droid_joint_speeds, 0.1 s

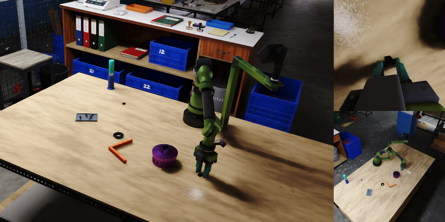R joints -56 45 16 89 -31 56 42, 189 442 12, -1 -1 -100, 36 -93 0, 35. Camera 853 1462 948, -36 -80 -47, -93 36 10

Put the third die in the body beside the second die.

[0.00, 0.00, 0.00, 0.01, 0.00, -0.02, 0.01, 0.66]
